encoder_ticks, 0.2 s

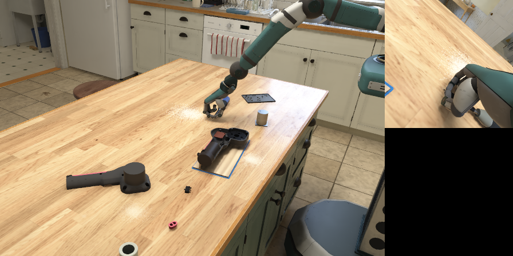R joints -22 71 74 7 16, 654 266 9, -19 10 -98, 97 16 -18, 0, tips 18 39 106, 20 51 108, 7 45 63. Torso joints 698. Base. Camera 85 1429 653, 44 -76 -47, -85 -52 4
1798,2851,2893,2132,2225,0,18,39,106,20,51,108,7,45,63,698,0,0,2048

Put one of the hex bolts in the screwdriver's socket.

1799,2869,2833,2234,2235,0,18,42,105,20,47,104,7,45,64,698,0,0,2048
